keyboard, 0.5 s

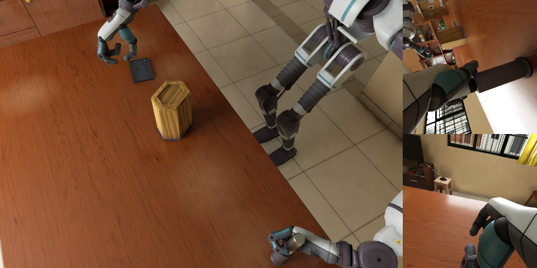R -267 695 752, 13 93 -33, -95 2 -32, 10, tips 24 37 133, 26 79 135, 9 55 92. L 205 873 153, -82 36 -43, 46 -3 -89, 0, tips 83 -119 98, 32 -73 111, 7 -63 100. Base. Camera 1008, 0 83 55, 100 -1 0

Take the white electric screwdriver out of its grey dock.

L> a4 f3 w1 i1 l2 index 0 3 -3 middle 0 2 -2
